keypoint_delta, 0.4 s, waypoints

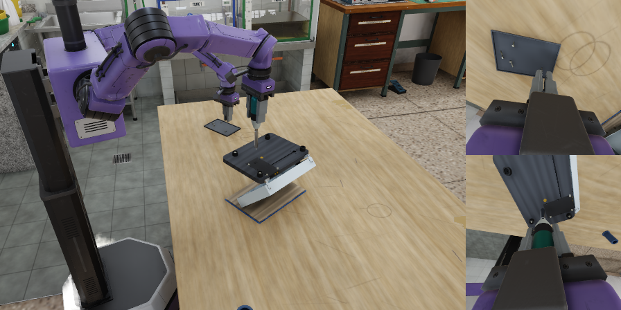R 62 506 990, -4 100 -2, 57 1 -82, 36. L -32 756 1464, 0 100 0, 75 0 -66, 7. Base. Camera 827, -1 55 84, 100 1 0

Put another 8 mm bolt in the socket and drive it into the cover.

R509507490519501471480500529 L499502501505499498498499504 B500500500
